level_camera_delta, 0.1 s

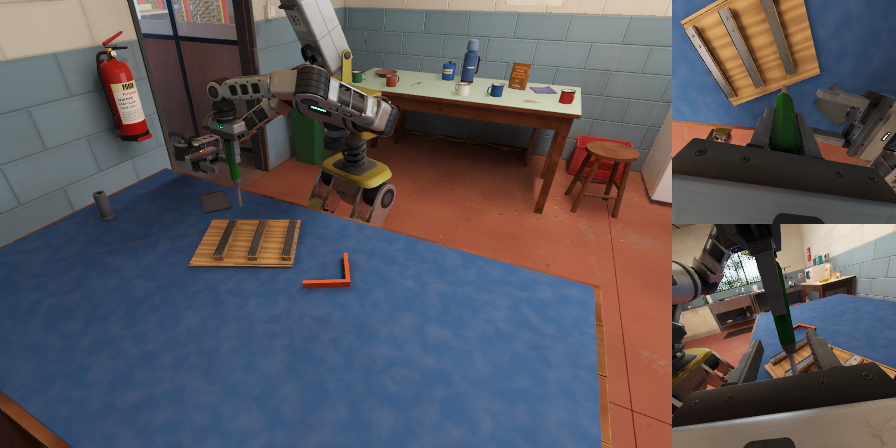R -375 525 1153, 81 0 -58, -58 0 -81, 60. L -329 484 1120, 0 100 -1, -82 1 57, 28. Base. Camera 734, 0 55 84, 100 1 0

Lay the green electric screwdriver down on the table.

R508500494501499499500 L500499500500500500472
